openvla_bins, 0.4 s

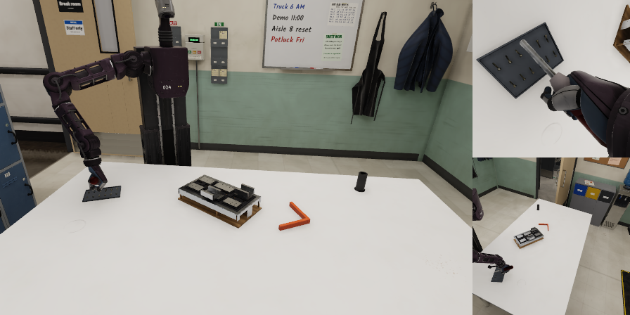R -589 143 1159, -44 89 -12, 76 44 47, 0, tips 30 51 88, 16 29 63, 4 30 64, -8 25 62, -17 24 61. Base. Camera 671, 2 -91 -41

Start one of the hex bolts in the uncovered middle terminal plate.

106 151 119 131 120 156 0 128 129 127 128 128 128 128 128 128 128 128 128 128 128 128 128 128 128
